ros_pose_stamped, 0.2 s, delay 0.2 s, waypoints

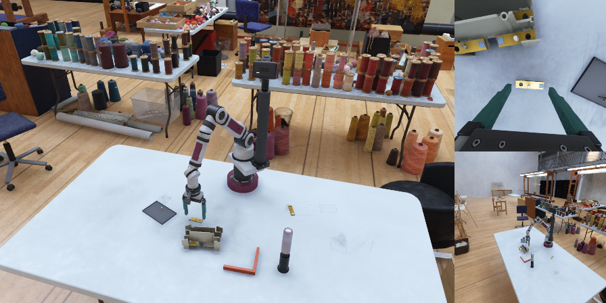R 343 136 37, 0 0 -100, 68 -74 0, 80. Camera 774 1251 1174, -40 -73 -55, -88 48 0
pose: {position: {x: 0.3430, y: 0.1356, z: 0.0370}, orientation: {x: 0.932, y: 0.362, z: 0.000, w: 0.000}}
gripper: {position: 0.0798}

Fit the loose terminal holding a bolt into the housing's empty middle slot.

pose: {position: {x: 0.3432, y: 0.1366, z: 0.0341}, orientation: {x: 0.932, y: 0.363, z: -0.001, w: 0.001}}
